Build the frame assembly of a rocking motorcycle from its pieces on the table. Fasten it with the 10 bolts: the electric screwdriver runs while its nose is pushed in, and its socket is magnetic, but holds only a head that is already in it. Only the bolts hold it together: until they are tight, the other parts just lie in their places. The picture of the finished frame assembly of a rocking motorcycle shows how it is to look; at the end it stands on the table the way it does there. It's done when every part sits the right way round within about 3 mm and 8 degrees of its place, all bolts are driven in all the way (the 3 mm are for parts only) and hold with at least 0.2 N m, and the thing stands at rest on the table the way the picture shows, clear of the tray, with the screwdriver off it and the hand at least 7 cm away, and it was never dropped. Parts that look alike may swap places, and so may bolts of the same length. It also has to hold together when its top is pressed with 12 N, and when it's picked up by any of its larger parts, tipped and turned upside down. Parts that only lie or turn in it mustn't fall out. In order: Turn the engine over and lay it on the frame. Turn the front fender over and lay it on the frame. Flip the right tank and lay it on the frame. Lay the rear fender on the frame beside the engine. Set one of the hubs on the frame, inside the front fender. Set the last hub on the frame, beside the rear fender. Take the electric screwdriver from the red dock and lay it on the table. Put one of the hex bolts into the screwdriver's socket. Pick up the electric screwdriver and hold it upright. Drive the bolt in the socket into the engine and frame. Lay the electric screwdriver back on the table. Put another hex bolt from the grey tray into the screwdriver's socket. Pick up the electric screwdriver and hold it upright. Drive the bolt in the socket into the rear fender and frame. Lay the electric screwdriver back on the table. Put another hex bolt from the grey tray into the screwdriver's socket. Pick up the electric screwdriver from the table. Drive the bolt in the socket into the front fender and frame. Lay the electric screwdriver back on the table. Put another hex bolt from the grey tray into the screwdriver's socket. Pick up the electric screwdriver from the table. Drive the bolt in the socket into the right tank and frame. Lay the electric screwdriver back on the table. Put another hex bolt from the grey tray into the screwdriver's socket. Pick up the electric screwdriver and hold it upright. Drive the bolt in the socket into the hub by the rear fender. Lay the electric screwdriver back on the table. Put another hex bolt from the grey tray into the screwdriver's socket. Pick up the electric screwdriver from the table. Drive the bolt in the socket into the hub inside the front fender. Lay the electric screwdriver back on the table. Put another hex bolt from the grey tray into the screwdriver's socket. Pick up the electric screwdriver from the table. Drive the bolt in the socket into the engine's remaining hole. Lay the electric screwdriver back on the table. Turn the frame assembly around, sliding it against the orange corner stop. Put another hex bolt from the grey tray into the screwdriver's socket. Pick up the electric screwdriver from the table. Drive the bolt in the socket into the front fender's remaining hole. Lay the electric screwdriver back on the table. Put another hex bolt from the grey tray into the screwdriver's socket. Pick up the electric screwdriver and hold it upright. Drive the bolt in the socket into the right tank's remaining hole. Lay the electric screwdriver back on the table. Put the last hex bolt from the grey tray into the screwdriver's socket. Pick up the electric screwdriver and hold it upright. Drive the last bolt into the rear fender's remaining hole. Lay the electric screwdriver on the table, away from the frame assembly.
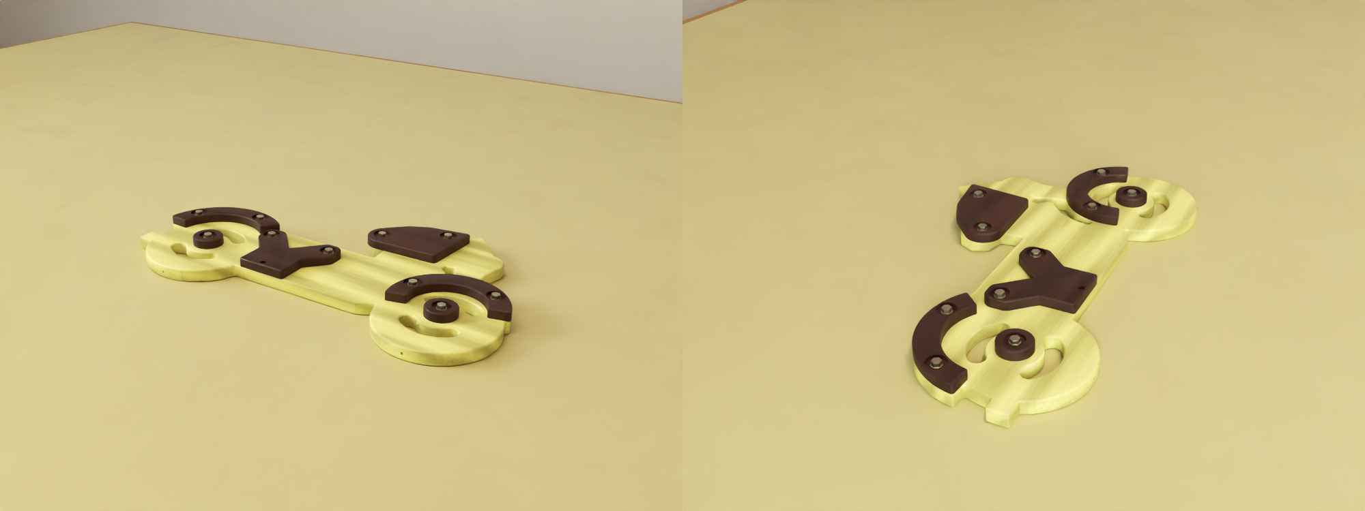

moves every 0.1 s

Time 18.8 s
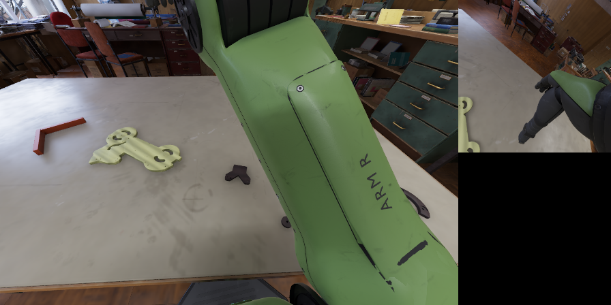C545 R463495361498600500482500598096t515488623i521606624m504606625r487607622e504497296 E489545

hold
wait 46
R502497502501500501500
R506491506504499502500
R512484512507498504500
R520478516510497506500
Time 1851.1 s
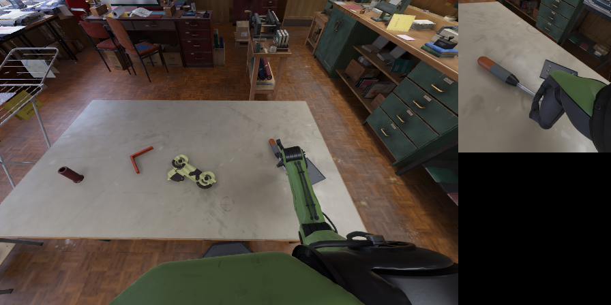C554 R570669355466593515590527534000t518541605i519552607m507544564r490542557e568626266 E495554

R509500494500503499500 B500500528
R521501487500506497500
R526502484500508497500
R523501486500507497500
R514500492500504498500
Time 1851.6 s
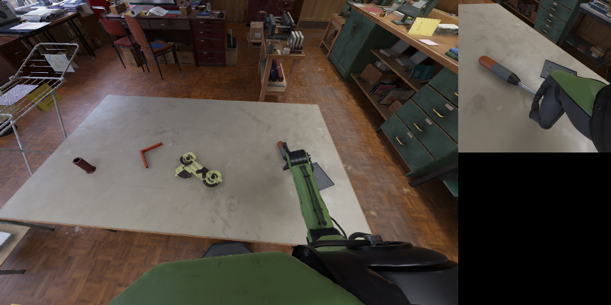C554 R578670350471594518594524525000t518541605i519552607m507544564r490542557e574626261 E495554

R506500496500502499500
R501500499
hold
hold
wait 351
R500494499t500500499i500501500m500500502r500500502
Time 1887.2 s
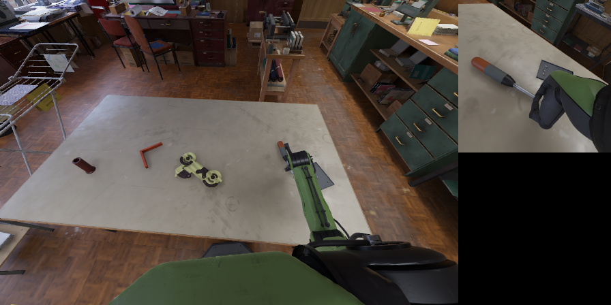C554 R580670349472594519594523524000t518541605i519552607m507544564r490542557e575625260 E495554

R500489497500501499500t500496501i499505501m500500504r500499505
R502495489500503499500t500493501i499508501m500499508r500499505
R503505479500505500500t500493501i499507501r500499506
R503511475500505500500m500500505r500499505
R502509478500504501500
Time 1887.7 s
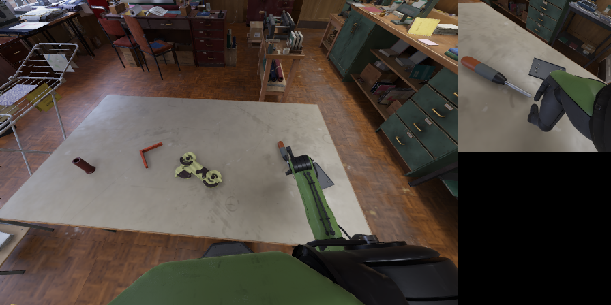C554 R581670342474594520596523518002t518534606i518560608m507543573r490541565e578626254 E495554

R501506487500503500500m500500502
hold
hold
hold
R499500500
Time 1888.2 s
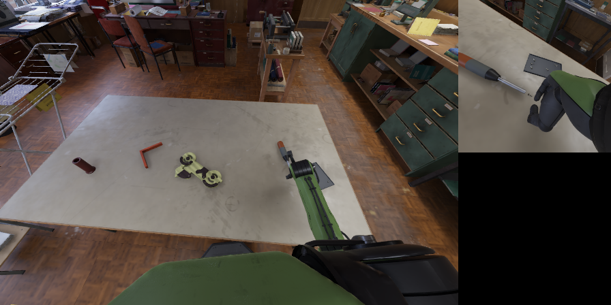C554 R581671339474594521596523516003t518534606i518560608m507543574r490540566e578626251 E495554

hold
hold
hold
hold
R500500500500500500500
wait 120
R499499500t500498500i500502500
R499497500
R500496500
hold
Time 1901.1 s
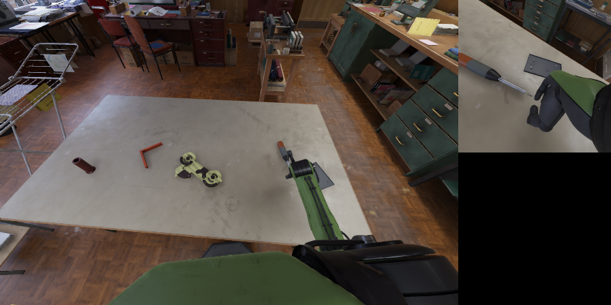C554 R581670339474594521596523516006t518532606i518562608m507543574r490540566e578626251 E495554

hold
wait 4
B500500503
R496499503500499501500 B500500514
R488499508500496502500 B500500531
R480499514499493503500 B500500549
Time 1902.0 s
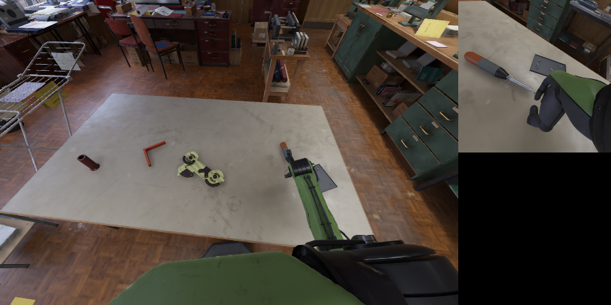C554 R579670341472594520595524518006t518532606i518562608m507543574r490540566e577626253 E495554

R476499517499492503500 B500500561
R477498516500493503500 B500500566
R484499510500495502500 B500500564
R493499502500498501500 B500500557
R504500496500501500500 B500500545
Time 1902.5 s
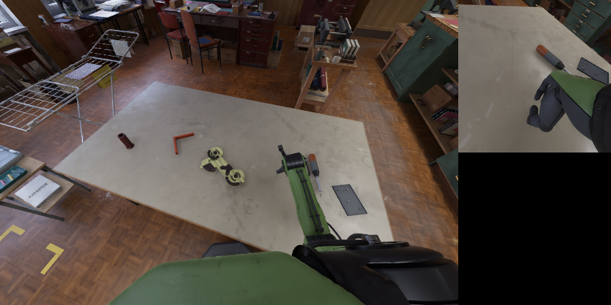C554 R570670346467593516592528527006t518532606i518562608m507543574r490540566e570628259 E495554

R514501491500504498500 B500500527
R522501486500507497500
R524501483501508497500
R520501486501507497500
R512501491500504498500
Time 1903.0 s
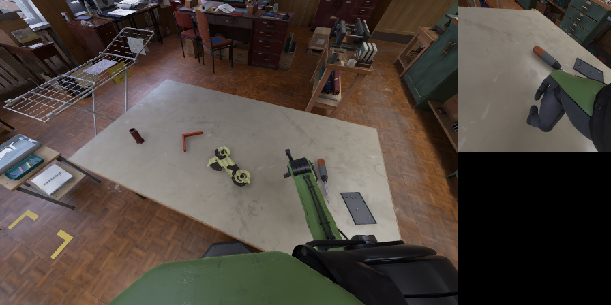C554 R579670340473594520596524518006t518532606i518562608m507543574r490540566e577626252 E495554

R505500496500502499500
R501500499
hold
hold
hold
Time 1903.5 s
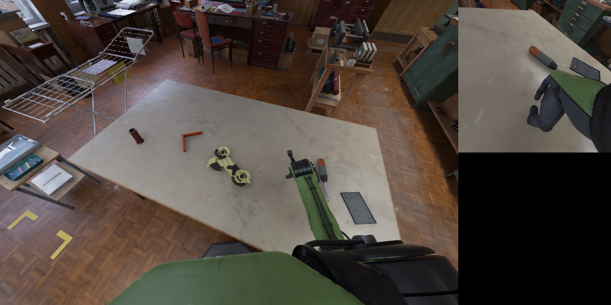C554 R581670339474594521596523516006t518532606i518562608m507543574r490540566e578626251 E495554

hold
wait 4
R505501496500501499500
R512502491499502498500
R520503484499503496500
R527503479499504494500
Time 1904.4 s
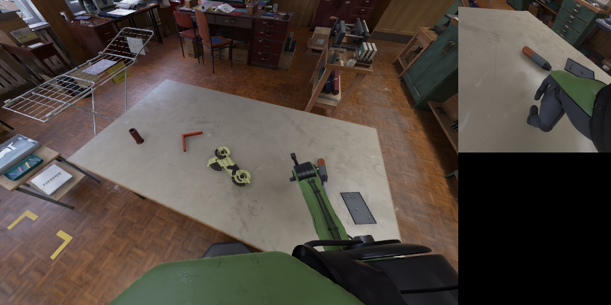C554 R586671335478595521597520513006t518532606i518562608m507543574r490540566e582625248 E495554

R532503476499504493500
R534502474498504493500
R535502473498505492500
R536501473498505492500
R537501473498504492500
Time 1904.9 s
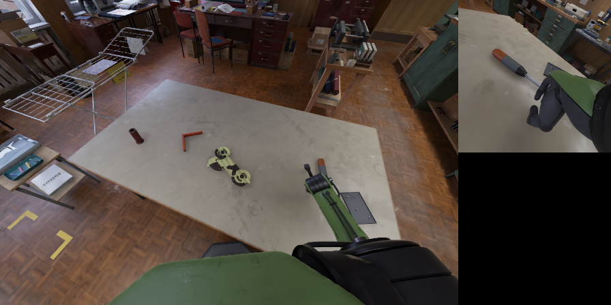C554 R606672321493598519600506504006t518532606i518562608m507543574r490540566e594618239 E495554

R537501473498504492500
R536502473498504492500
R532502476499503493500
R524506482499503496500
R513511490
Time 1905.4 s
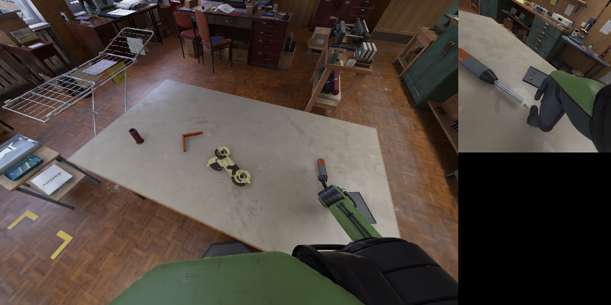C554 R622675310505598517600496498006t518532606i518562608m507543574r490540566e604608232 E495554

R506511496499502501500
hold
R500500500500500500500
hold
hold
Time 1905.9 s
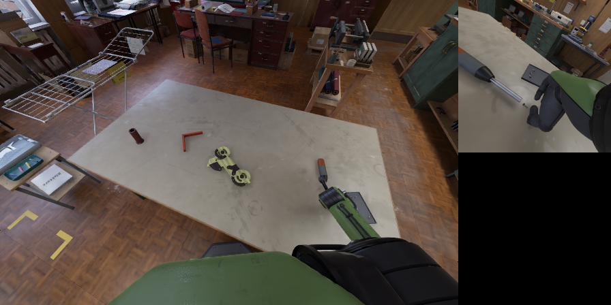C554 R623677309504599517600496498006t518532606i518562608m507543574r490540566e604609231 E495554

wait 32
R500504503500500501500
R500510508500501502500
R500514510500501503500
R499515507500500503500
R499512503499500502500
